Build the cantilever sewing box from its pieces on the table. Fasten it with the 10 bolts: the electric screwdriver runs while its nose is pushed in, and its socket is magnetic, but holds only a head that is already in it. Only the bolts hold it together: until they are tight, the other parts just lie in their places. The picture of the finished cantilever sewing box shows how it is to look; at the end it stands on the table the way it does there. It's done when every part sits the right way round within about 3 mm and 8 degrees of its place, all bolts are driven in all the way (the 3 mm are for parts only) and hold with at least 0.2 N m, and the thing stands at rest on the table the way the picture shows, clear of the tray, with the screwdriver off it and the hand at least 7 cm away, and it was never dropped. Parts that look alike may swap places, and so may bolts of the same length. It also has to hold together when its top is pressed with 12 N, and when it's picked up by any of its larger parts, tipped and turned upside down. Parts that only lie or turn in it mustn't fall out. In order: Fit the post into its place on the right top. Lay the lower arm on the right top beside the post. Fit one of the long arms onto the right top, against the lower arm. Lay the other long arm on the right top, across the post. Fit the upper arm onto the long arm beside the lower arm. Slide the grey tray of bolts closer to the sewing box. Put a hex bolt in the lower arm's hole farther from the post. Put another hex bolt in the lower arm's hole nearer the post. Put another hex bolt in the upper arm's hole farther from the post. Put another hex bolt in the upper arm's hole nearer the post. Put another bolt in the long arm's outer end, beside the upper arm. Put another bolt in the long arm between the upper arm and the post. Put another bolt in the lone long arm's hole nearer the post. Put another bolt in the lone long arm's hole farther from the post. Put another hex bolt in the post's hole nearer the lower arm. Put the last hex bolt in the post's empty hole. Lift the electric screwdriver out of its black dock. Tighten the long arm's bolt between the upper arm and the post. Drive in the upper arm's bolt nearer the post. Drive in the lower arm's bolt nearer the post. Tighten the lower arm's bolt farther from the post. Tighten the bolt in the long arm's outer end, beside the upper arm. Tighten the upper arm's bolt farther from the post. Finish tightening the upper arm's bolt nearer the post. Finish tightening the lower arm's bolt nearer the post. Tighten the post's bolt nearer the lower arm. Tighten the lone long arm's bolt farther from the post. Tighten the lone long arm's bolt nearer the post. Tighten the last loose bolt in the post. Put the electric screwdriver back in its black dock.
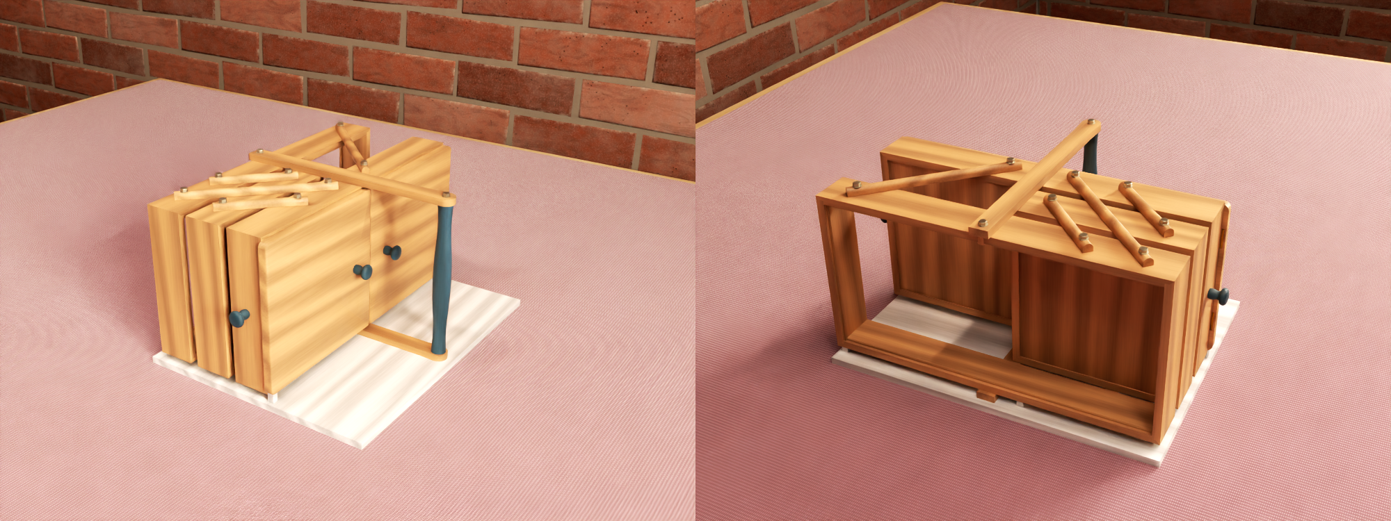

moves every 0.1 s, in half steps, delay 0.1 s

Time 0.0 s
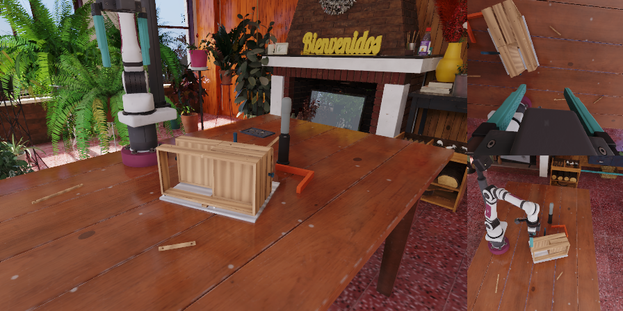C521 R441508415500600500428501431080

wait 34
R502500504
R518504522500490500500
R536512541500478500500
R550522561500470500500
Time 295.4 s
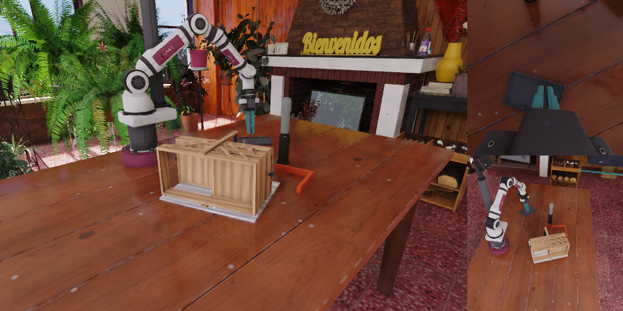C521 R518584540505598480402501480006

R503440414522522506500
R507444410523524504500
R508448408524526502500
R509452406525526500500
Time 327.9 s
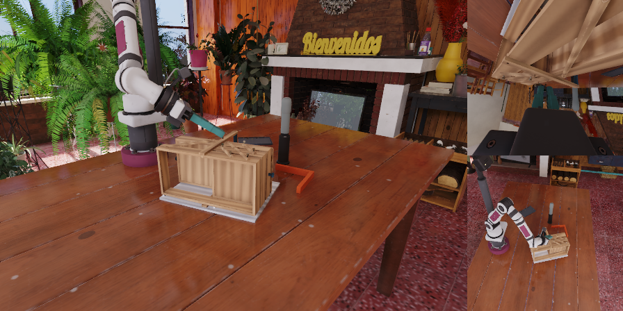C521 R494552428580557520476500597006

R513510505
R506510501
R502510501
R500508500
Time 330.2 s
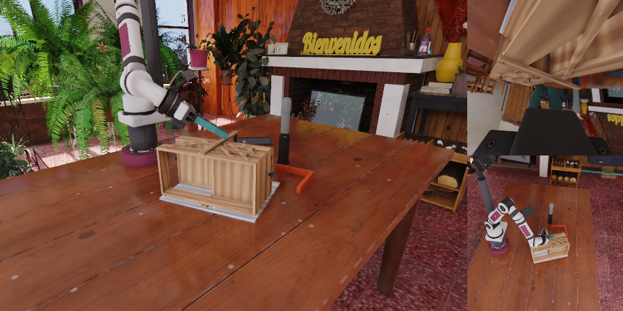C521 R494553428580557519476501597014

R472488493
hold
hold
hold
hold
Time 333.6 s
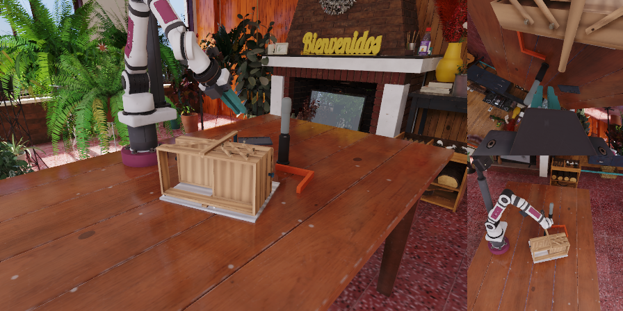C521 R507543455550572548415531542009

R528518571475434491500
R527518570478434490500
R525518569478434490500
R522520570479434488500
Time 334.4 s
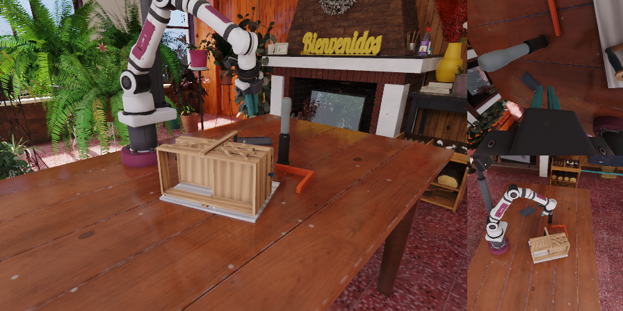C521 R518551487509587549430541441009

R515526571485434487500
R513524570486434485500
R513524570486434485500
R512524571486434485500
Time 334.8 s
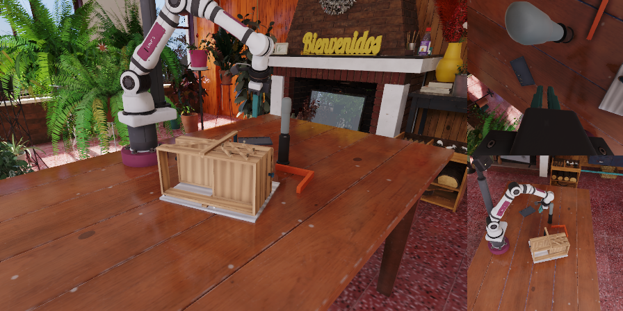C521 R520556499497591541465538414009

R511526573487434486500
R510528575488434484500
R509530577488434484500
R509528577490434485500
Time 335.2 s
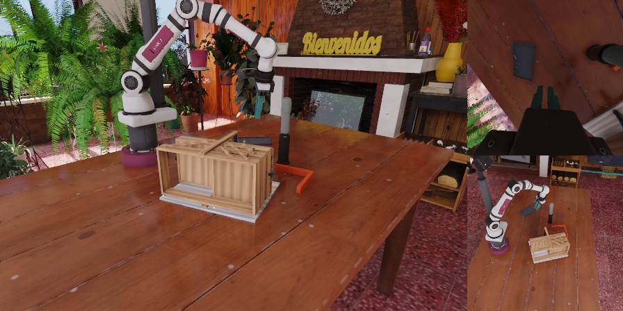C521 R522562515490595528514530405009

R507530577490434485500
R505530581490434485500
R503532584490432485500
R501536588492432486500
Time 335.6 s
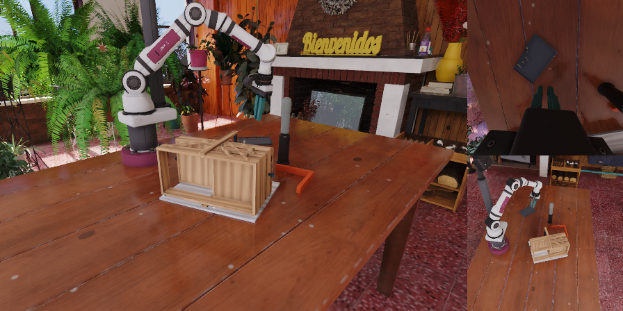C521 R523568531489598515559518422009

R496542588493434484500
R494546584495438485500
R492548574495444488500
R494550563494454490500
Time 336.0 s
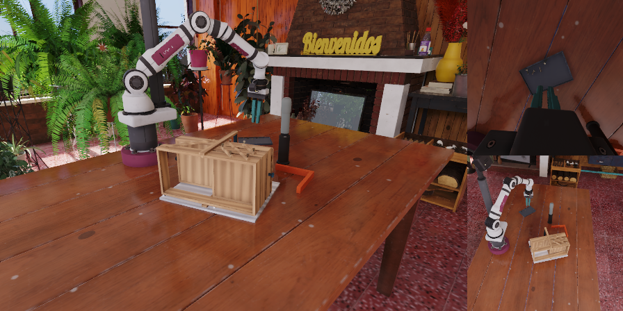C521 R523578551495600503593506463009

R495552545498468492500
R495552529498480495500
R497536514500490496500
R499516506
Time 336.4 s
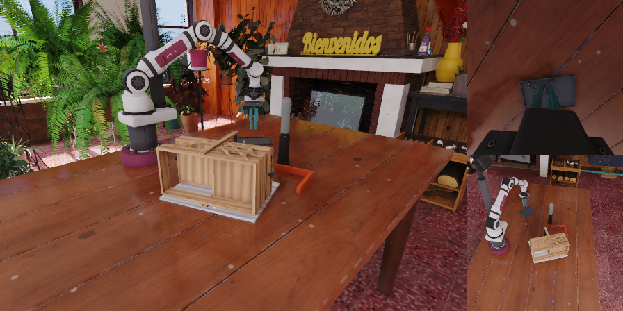C521 R521587559499600499598501483009

hold
R500500500502500501500
hold
hold
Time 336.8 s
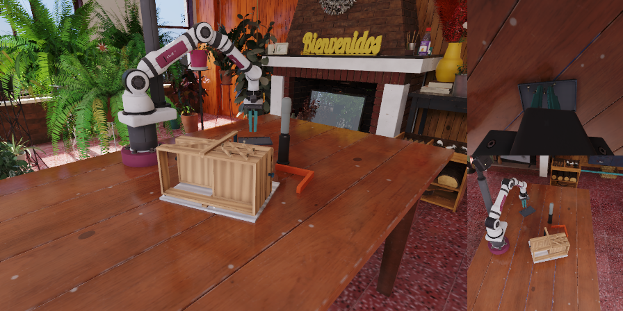C521 R521589560500600500599500484009

hold
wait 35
R499502497503500499500
R497510485512500500500
R497518473522500498500
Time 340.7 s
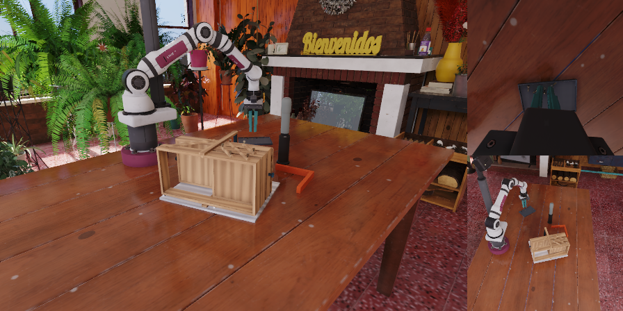C521 R521589559500600501599500484009

R497522473530500496500
R497520480529500493500
R500518488522500494500
R499518493514500496500
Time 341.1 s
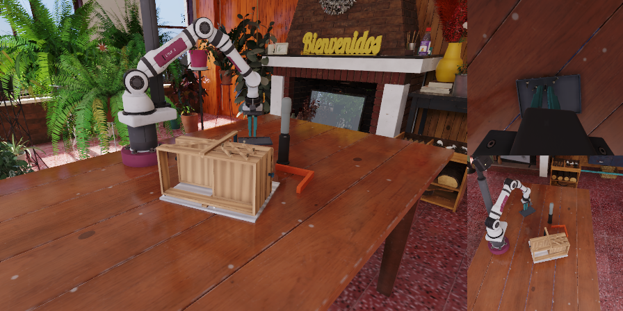C521 R521593555502598519599501485009

R500516496507500499500
R501512498
R500508500
R499504502500500500491
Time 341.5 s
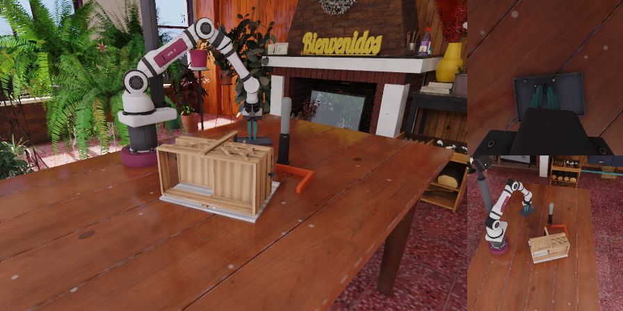C521 R521597554504597526599500485009

hold
hold
hold
hold
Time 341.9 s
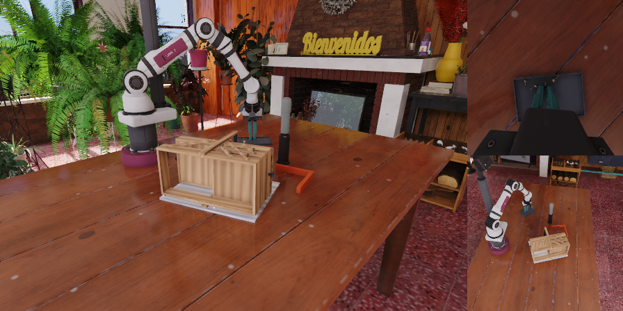C521 R521597554504597526599500485006

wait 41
R500502500
R499488497
R498468492497500501500
R492454470487500502500
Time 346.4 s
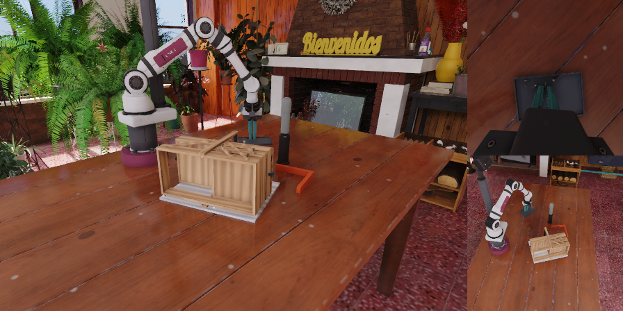C521 R521594553504597525599500484006

R481452441477500503500
R475454419469500506500
R471456405464500507500
R470458400461500508500
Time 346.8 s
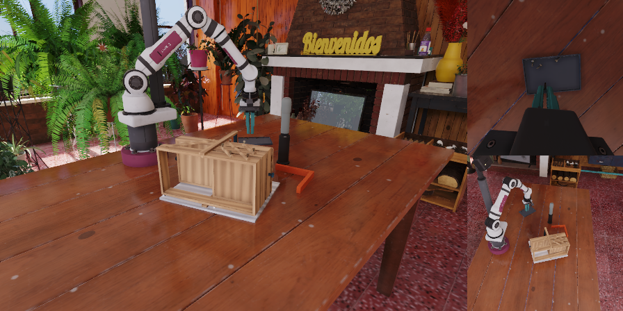C521 R517585541502599511599500485006

R468458399461500508500
R467458396459500507500
R465460395458500509500
R467460396458500509500
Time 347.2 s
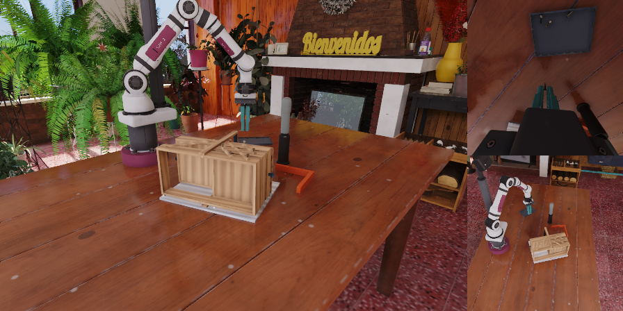C521 R510576520498599485599500485006

R467462396457500508500
R467462396458500506500
R469460397459500507500
R469458397459500507500
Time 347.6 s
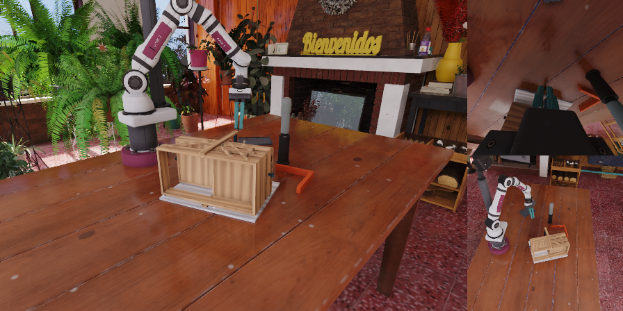C521 R503568498494591459599500485006

R468460399458500506500
R468462399458500506500
R467462401459500507500
R467462401459500507500
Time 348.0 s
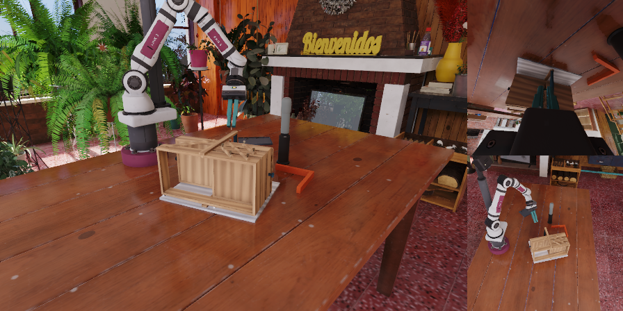C521 R497561478491576436599500485006

R469462402459500507500
R469466402458500506500
R469470404459500507500
R474480421465500505500
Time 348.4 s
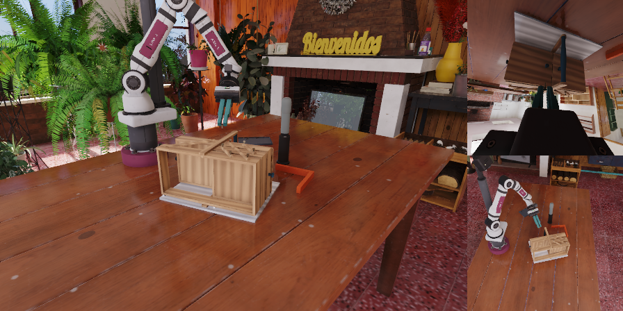C521 R490553457488556418599500485006

R482490439473500503500
R489498464483500502500
R495500484
hold
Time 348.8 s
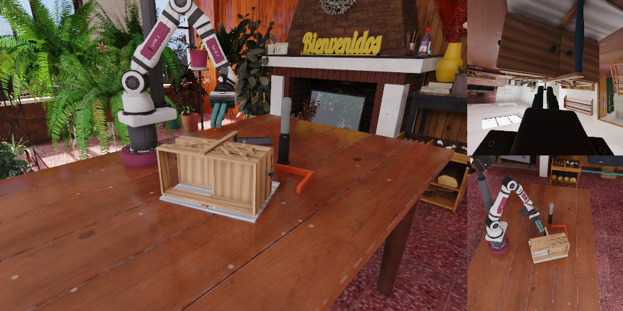C521 R486552446486542410599500485006

hold
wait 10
R499500497
R496500479
R493500459499500497500
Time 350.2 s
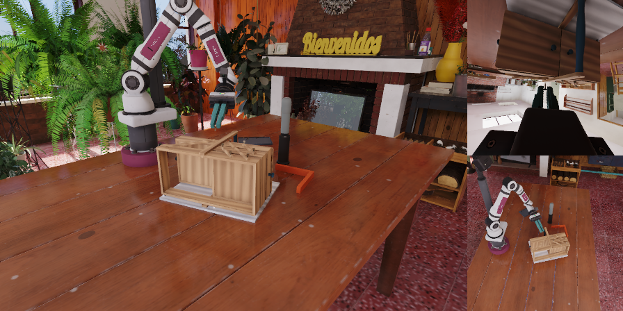C521 R486552446486542410599500485006

R493500452498500495500
R492502457499500493500
R494506469498498495500
R496510482
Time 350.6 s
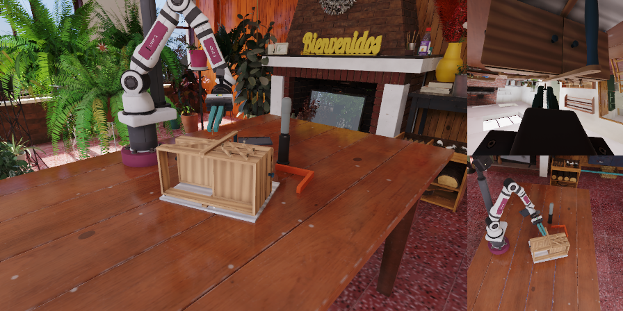C521 R485552436488542410599496485006

R499512493
R499510497
R500510500501500498500
R499508502
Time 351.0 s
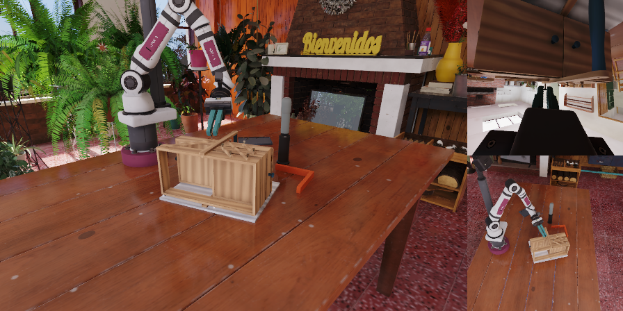C521 R485554435489541410599496485006

R500506500
hold
hold
hold
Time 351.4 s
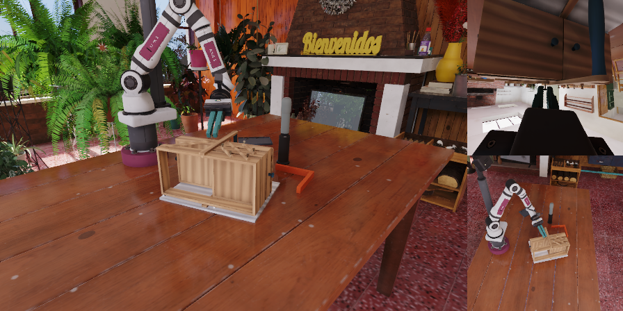C521 R485555435489542410599495485006

hold
hold
R500504500
R500506500
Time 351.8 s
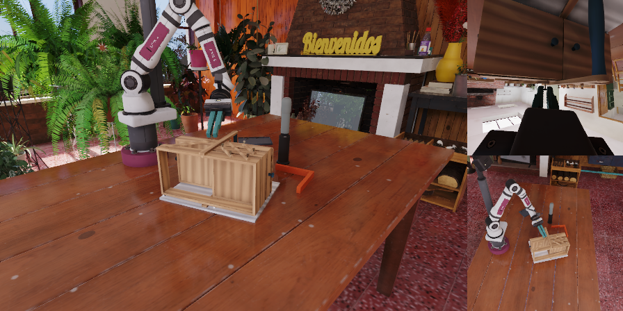C521 R485555435489542410599495485006

hold
R500500500500500500514
R499500502500500500508
hold
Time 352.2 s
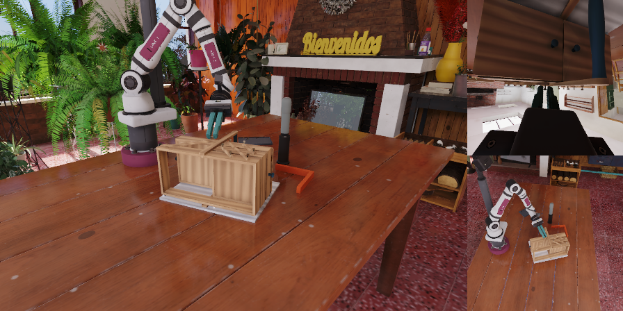C521 R485556435489542410599495485014

R500500500
R500498500
R502490505
R503482515
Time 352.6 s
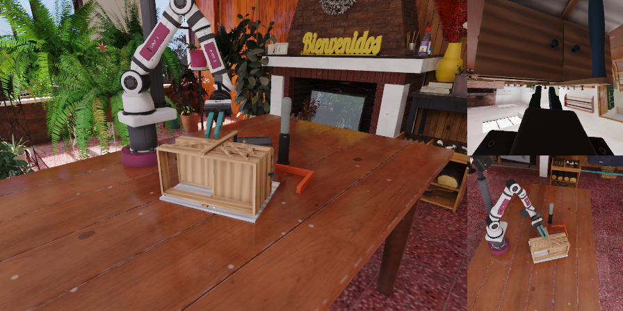C521 R485556435489542410599495485014

R504480530
R505482540
R507484545
R506488542
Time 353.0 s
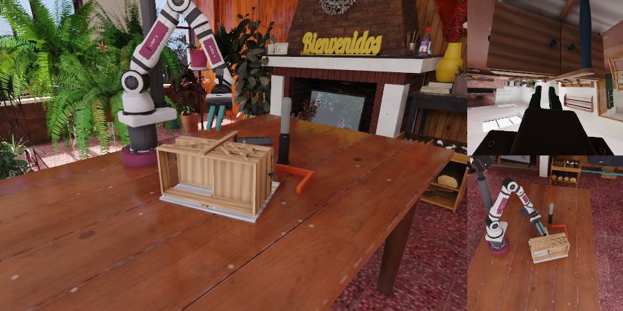C521 R485552442489542410599495486014

R504494525
hold
hold
hold
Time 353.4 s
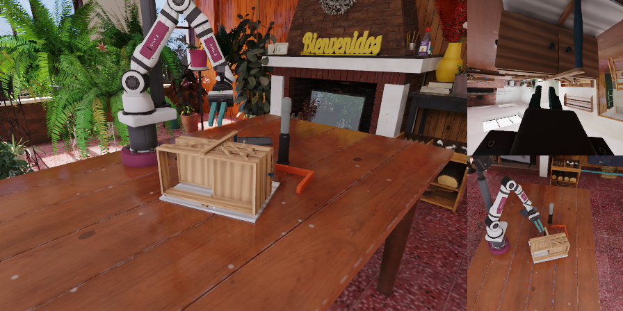C521 R486550446489542410599495486014

hold
hold
hold
hold
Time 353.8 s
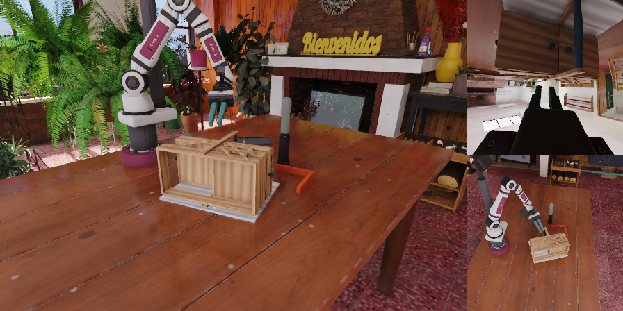C521 R486551446489542410599495485014

hold
hold
hold
hold
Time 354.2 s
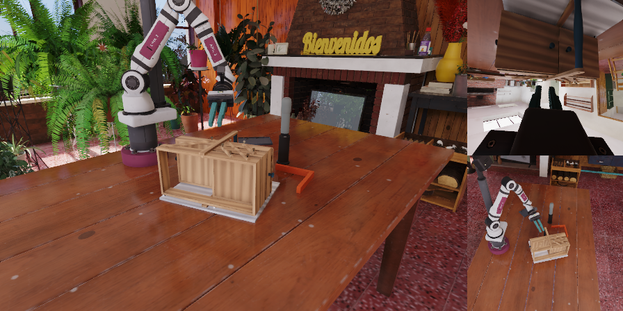C521 R486551446489542410599495485014

hold
hold
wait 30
R505500512503502499500
R514498540510506494500
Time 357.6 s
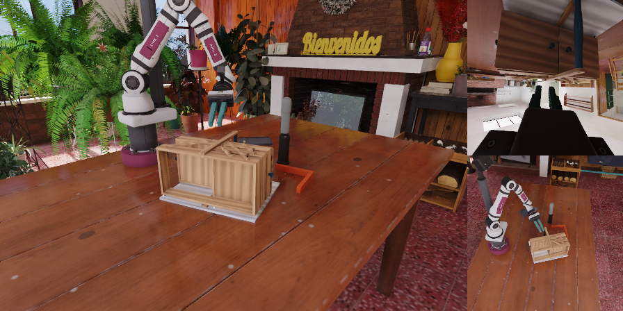C521 R486551446489542410599495485014

R524502567517510491500
R532512585523514488500
R533522595526516487497
R536528599528516486507
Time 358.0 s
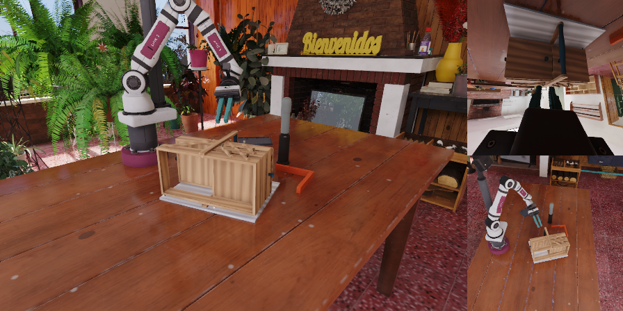C521 R491552461485553417597491477014

R536530599528516486500
R536530599528516486500
R536532599528516486500
R538534600528516486500
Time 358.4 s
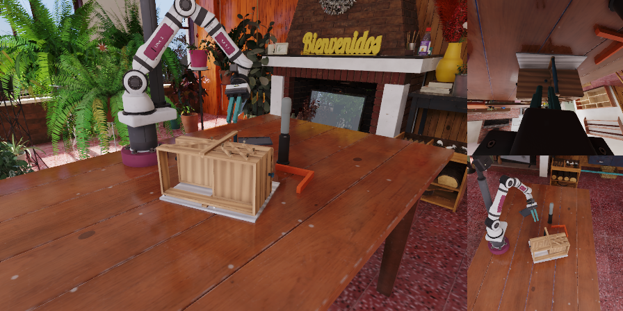C521 R499558481482569430592487464011

R538534600527516485500
R538534600527516485500
R539534598528516486500
R540534599528516486500
